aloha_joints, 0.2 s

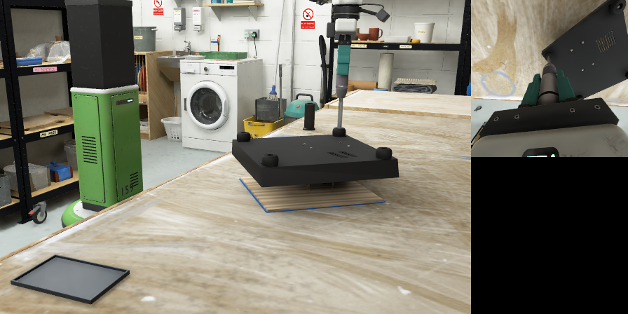R joints -43 75 92 100 -75 -91 108, 768 -76 274, -1 0 -100, 26 -97 0, 31. Torso joints 563. Base. Camera 1099 -1311 375, -44 86 -26, 89 46 0
[-0.751, 1.303, 1.609, 1.747, -1.312, -1.587, 1.880, 0.33, 0.563, 0.000, 0.000, 0.000]

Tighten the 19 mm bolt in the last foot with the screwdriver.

[-0.750, 1.298, 1.613, 1.737, -1.311, -1.584, 1.889, 0.00, 0.562, 0.000, 0.000, 0.000]
